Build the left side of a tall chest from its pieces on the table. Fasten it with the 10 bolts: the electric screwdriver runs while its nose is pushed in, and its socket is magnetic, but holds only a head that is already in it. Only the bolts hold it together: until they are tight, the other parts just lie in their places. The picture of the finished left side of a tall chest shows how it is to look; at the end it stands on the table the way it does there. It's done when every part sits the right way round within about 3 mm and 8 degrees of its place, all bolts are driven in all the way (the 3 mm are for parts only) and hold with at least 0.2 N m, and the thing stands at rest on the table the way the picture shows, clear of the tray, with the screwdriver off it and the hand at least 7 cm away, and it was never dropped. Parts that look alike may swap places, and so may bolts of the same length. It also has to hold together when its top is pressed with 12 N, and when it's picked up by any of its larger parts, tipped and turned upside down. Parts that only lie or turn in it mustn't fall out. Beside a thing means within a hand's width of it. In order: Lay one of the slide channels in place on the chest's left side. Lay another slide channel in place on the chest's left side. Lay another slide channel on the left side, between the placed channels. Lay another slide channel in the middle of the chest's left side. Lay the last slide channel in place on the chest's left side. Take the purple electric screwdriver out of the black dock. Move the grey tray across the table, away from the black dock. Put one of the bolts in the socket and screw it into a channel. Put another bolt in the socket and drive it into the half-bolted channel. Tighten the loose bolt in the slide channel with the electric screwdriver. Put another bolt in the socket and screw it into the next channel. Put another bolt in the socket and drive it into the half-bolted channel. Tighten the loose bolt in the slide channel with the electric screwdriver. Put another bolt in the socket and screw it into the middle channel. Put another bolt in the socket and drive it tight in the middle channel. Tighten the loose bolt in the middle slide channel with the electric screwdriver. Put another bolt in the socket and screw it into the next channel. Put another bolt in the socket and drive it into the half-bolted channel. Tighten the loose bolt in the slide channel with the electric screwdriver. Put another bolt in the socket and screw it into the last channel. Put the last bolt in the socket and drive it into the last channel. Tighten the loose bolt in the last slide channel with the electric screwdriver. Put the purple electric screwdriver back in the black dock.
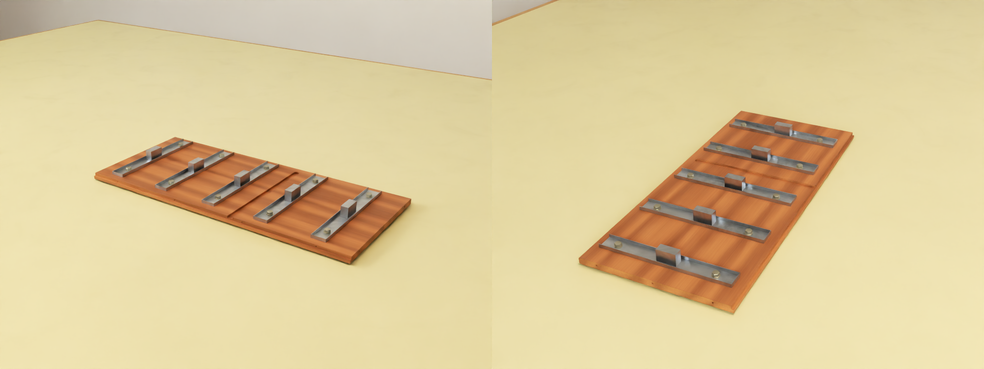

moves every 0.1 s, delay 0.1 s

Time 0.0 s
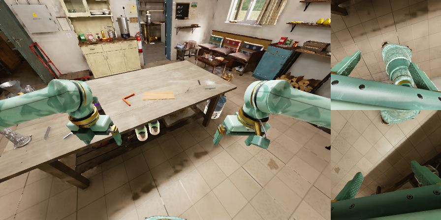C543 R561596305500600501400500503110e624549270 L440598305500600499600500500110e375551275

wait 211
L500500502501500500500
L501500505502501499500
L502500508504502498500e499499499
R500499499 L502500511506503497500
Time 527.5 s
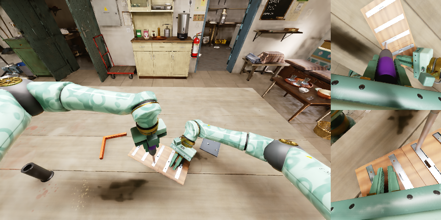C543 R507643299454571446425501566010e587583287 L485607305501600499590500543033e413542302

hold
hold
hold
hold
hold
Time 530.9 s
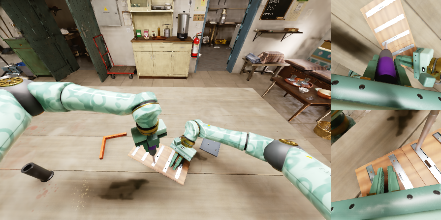C543 R507643299454571447425501566010e587583287 L485607305501600499590500543033e413542302

L500502501
L500505500
L500506500
hold
hold
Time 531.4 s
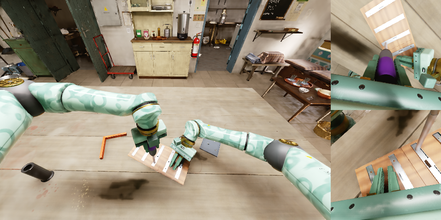C543 R507643300454571447425501566010e587583287 L485608305500600499590500543033e413542303

hold
hold
hold
hold
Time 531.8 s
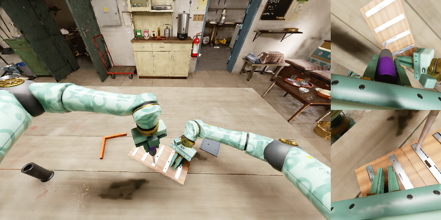C543 R507643300454571447425501566010e587583287 L485608305500600499590500543033e413542303

hold
L500504501
hold
hold
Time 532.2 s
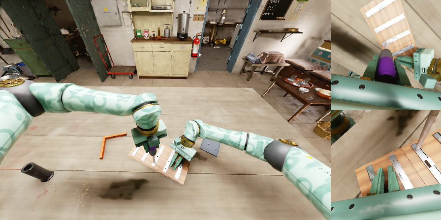C543 R507643300454571447425501566010e587583287 L485608305500600499590500543033e413542303

hold
hold
hold
L499503501
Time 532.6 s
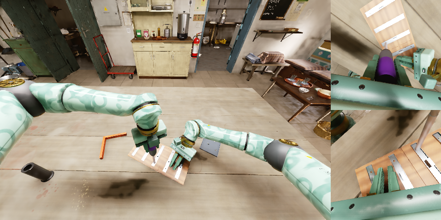C543 R507643300454571447425501566010e587583287 L485608305500600499590500543033e413542303

hold
hold
hold
hold
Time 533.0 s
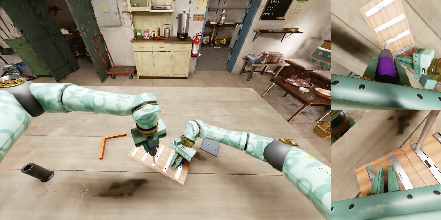C543 R507643300454571447425501566010e587583287 L485608305501600499590500544033e413543303

hold
hold
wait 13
L500500500
L500495500
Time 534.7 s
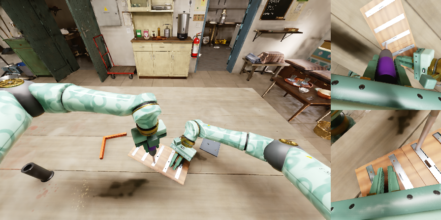C543 R507643300454571447425501566010e587583287 L485608305501600499590500543033e413543303

L500490500
L500485501
L502486504
L505492511e505499502
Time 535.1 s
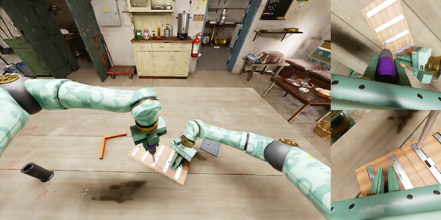C543 R507643299454571447425501566010e587583287 L485604305501600499590500543033e413540302

L510497520
L514499530
L517500535
L517502535
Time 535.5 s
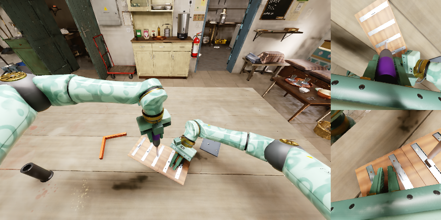C543 R507642299454571447425501566010e587583287 L490602315500600498590500543033e417539304

L513504528
L508506517
L503507508
L501506503
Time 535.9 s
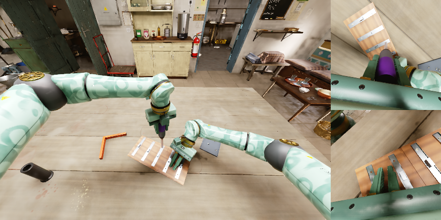C543 R507642299454571446425501566010e587583287 L495605324501600499590500543033e425540305

R500506499 L500505501
L500505501
L500505500
L500507500
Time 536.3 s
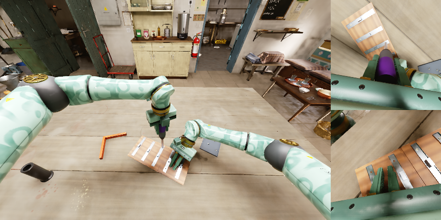C543 R507642299454571447425501566010e587583287 L495607325501600499590500543033e425541306

L500506500
hold
hold
L500504500
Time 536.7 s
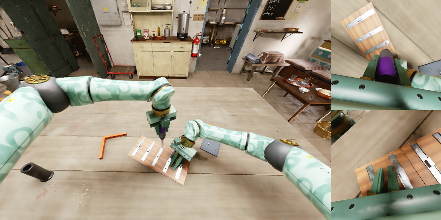C543 R507642299454571447425501566010e587583287 L495608325500600499590500543033e426542306

hold
hold
hold
L499504500
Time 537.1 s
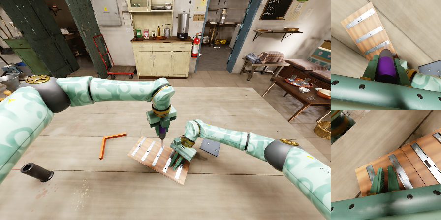C543 R507642299454571447425501566010e587583287 L495608325500600499590500543033e426542306

hold
hold
hold
hold
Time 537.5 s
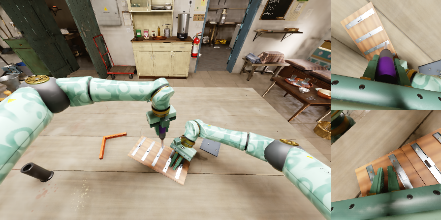C543 R507642299454571447425501566010e587583287 L495608325501600499590500543033e426542306

hold
L500504500
hold
hold
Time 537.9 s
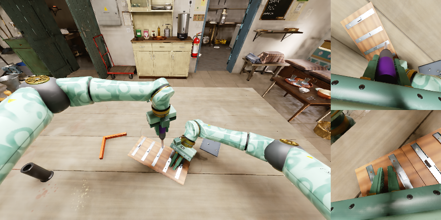C543 R507642299454571447425501566010e587583287 L495608325500600499590500543033e426542306

hold
hold
hold
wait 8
L500499500
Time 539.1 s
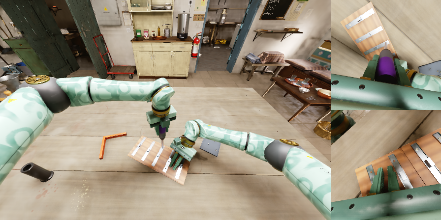C543 R507642299454571447425501566010e587583287 L495608325500600499590500543033e426542306

L499490500
L500483501
L501478501
L501482500
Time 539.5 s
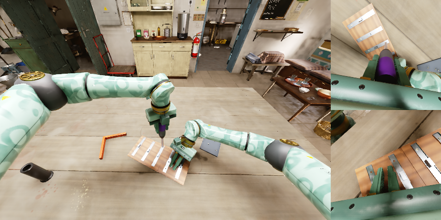C543 R507642299454571447425501566010e588583287 L495603325501600499590500543033e425540305

hold
hold
L500499500
hold
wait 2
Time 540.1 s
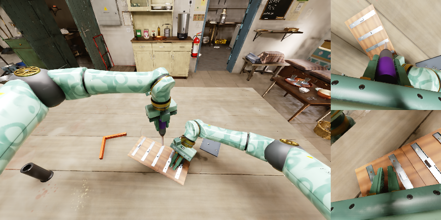C543 R507642299454571447425501566010e587583287 L495600325501600499590500543033e425537305

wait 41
R500503499 L500497500
R501498499 L500494500
R505492501503499499500 L502487496
R510484506507496500500 L504480490
R520484513513491500500 L508474483
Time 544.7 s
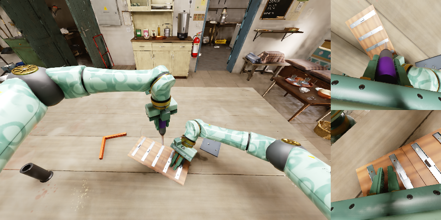C544 R508641299455572448424500565010e589582286 L495598324501600499590500543033e425535305

R530489520519487500500 L511470477
R537494525523484499500 L513469475
R541497528525481498500 L513470475e509487499
R542499530525479496500 L510476479
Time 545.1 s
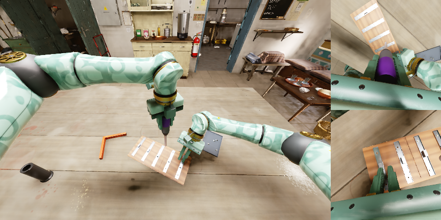C544 R519636307463584461414485549010e597573287 L499586316501600499590500543033e428528304

R543499531525478495500 L506485486
R544500531524478493500 L504491493
R544500531523478492500
R543500530521478491500
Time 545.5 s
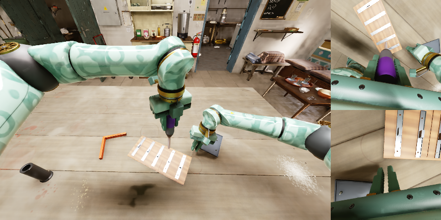C543 R538635320478596485403480513010e605563285 L503579310501600499590500543033e430525304

R542500530520478489500
R535503525517481490500
R526507518512487492500
R515511510507493495500
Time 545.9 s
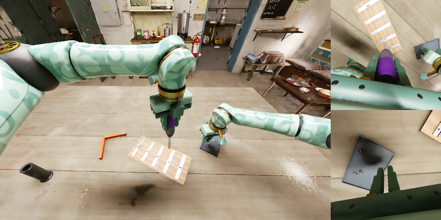C544 R555636332492599509403494477010e610558283 L503578310501600499590500543033e430525304

R506510504
R501507501
hold
R499500499
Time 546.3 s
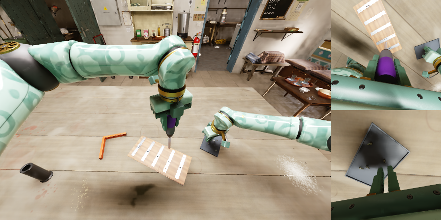C544 R559640335496599515404500471010e610559282 L503578310501600499590500543033e430525304

hold
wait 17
R500500500500499500500
R500501499500495500500
R499503498500492500500
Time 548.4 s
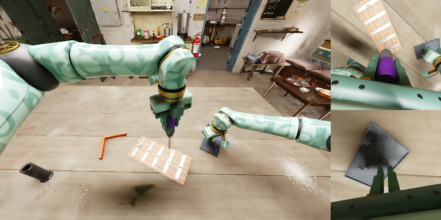C543 R559640335495599515405500470010e610559282 L503579310501600499590500543033e430525304

R500504498500490500500
R500504498500490500500
R500505498500492500500
R500505498500495500500e498496502
